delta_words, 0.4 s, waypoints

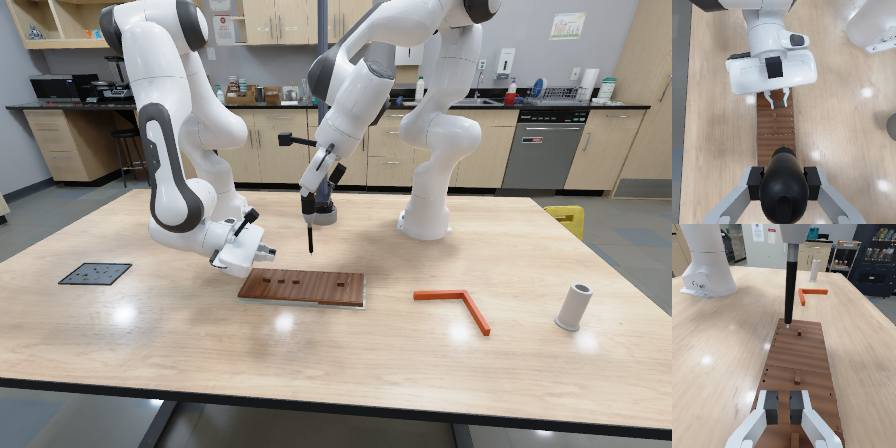R -172 436 675, 95 31 2, 3 -4 -100, 9. L -66 253 674, -52 85 8, 15 0 99, 33. Camera 532, -1 46 89, 100 1 0

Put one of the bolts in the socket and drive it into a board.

R left 117 down 10 near 3 tipnear 9 ccw 11 tipleft 21 open 1 L right 93 down 26 away 10 cw 15 close 32
